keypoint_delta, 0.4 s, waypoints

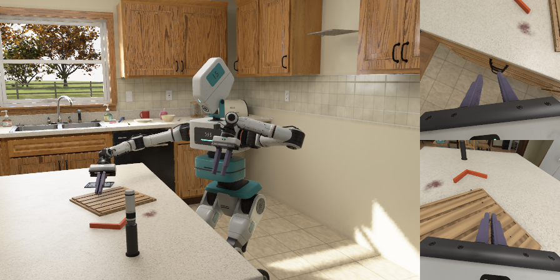R -552 538 1767, 5 55 -84, -100 1 -6, 6. L 34 423 1664, -26 91 -33, -79 0 61, 40. Base. Camera 594, 0 16 99, 100 1 0

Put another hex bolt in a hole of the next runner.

R504507459493497498505497499 L500500500 B500500500
